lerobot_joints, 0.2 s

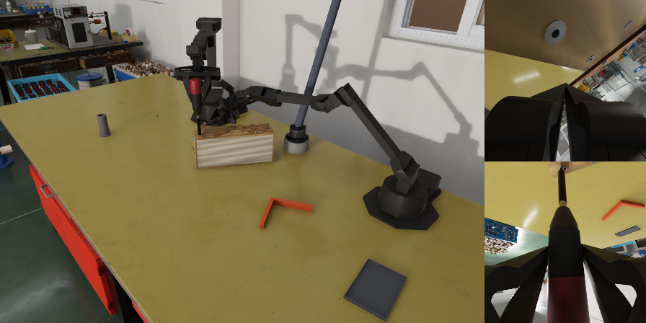R joints 46 -7 103 1 36 -1, 385 -126 268, 50 55 -67, -73 69 2, 35. L joints 80 49 48 -47 44 16, 287 -198 133, 61 -56 -56, 77 27 58, 0. Camera 1002 781 664, -58 -64 -50, -74 67 1
{"right_j1.pos": 46.2, "right_j2.pos": -7.0, "right_j3.pos": 102.5, "right_j4.pos": 1.5, "right_j5.pos": 36.4, "right_j6.pos": -0.6, "right_grip.pos": 54, "left_j1.pos": 79.6, "left_j2.pos": 48.8, "left_j3.pos": 47.7, "left_j4.pos": -46.5, "left_j5.pos": 44.1, "left_j6.pos": 15.7, "left_grip.pos": 0}

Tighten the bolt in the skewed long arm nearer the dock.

{"right_j1.pos": 46.3, "right_j2.pos": -7.0, "right_j3.pos": 102.5, "right_j4.pos": 1.5, "right_j5.pos": 36.4, "right_j6.pos": -0.6, "right_grip.pos": 38, "left_j1.pos": 79.6, "left_j2.pos": 48.8, "left_j3.pos": 47.7, "left_j4.pos": -46.5, "left_j5.pos": 44.1, "left_j6.pos": 15.7, "left_grip.pos": 0}
